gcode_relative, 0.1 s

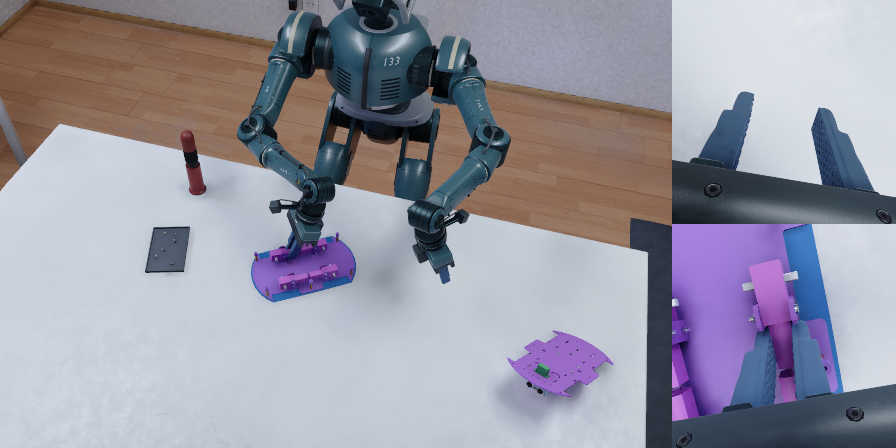R 579 -68 22, 21 -30 -93, -82 -57 0, 14. L 588 305 95, -15 23 -96, 82 57 1, 46. Base. Camera 1630 364 1378, -64 -19 -74, -29 96 0

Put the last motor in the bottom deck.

T1 G91 G1 X-0.7 Y0.2 Z0.0 A0.0 B0.0 C0.0 S0.4
